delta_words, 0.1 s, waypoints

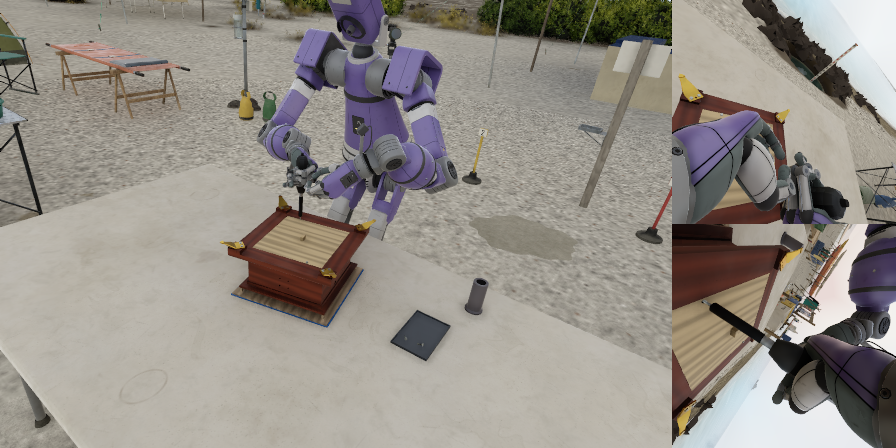R -87 490 1064, -48 11 -87, 88 7 -47, 0, tips 12 51 118, 20 32 117, 7 41 72, -10 38 69. L -34 470 1060, -72 35 61, 43 -46 78, 3, tips 18 -34 106, 18 -60 108, 7 -44 74, -10 -40 66. Base. Camera 763, 4 49 87, 100 -7 0

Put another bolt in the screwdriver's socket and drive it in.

R left 2 near 2 tipaway 0t517519489i502491494m500500497r500501496 L right 0 tipleft 1 open 1t500500500i500501500m500500500r500500500 B500500500
